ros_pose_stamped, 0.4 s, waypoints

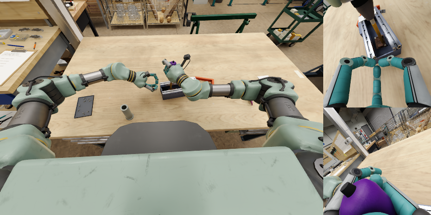R 585 -38 195, 86 50 -4, 19 -40 -90, 12, tips 0 3 135, -13 -8 57, 19 -13 85. L 537 3 69, 10 -81 -58, -98 -17 7, 8, tips 0 12 133, 10 -6 133, -10 -6 132. Base. Camera 93 -3 580, 49 -2 -87, -5 -100 0
right_pose: {position: {x: 0.5847, y: -0.0377, z: 0.1953}, orientation: {x: -0.691, y: 0.209, z: -0.472, w: 0.506}}
right_gripper: {position: 0.0118}
right_thumb: {thumb_x: 0.0000, thumb_y: 0.0033, thumb_z: 0.1355}
right_index: {index_x: -0.0133, index_y: -0.0080, index_z: 0.0569}
right_middle: {middle_x: 0.0190, middle_y: -0.0129, middle_z: 0.0852}
left_pose: {position: {x: 0.5369, y: 0.0034, z: 0.0687}, orientation: {x: 0.692, y: -0.560, z: 0.328, w: 0.316}}
left_gripper: {position: 0.0076}
left_thumb: {thumb_x: 0.0000, thumb_y: 0.0122, thumb_z: 0.1328}
left_index: {index_x: 0.0100, index_y: -0.0060, index_z: 0.1328}
left_middle: {middle_x: -0.0099, middle_y: -0.0060, middle_z: 0.1324}
base: {forward: 0.0000, left: 0.0000, turn_left: 0.000}

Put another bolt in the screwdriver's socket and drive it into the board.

right_pose: {position: {x: 0.5801, y: -0.0334, z: 0.1907}, orientation: {x: -0.694, y: 0.210, z: -0.470, w: 0.504}}
right_gripper: {position: 0.0000}
right_thumb: {thumb_x: 0.0000, thumb_y: 0.0062, thumb_z: 0.1343}
right_index: {index_x: 0.0147, index_y: 0.0130, index_z: 0.0209}
right_middle: {middle_x: -0.0210, middle_y: 0.0005, middle_z: 0.0217}
left_pose: {position: {x: 0.5369, y: 0.0036, z: 0.0687}, orientation: {x: 0.692, y: -0.560, z: 0.328, w: 0.316}}
left_gripper: {position: 0.0073}
left_thumb: {thumb_x: 0.0000, thumb_y: 0.0114, thumb_z: 0.1329}
left_index: {index_x: 0.0102, index_y: -0.0054, index_z: 0.1326}
left_middle: {middle_x: -0.0100, middle_y: -0.0061, middle_z: 0.1324}
base: {forward: 0.0001, left: -0.0002, turn_left: 0.000}
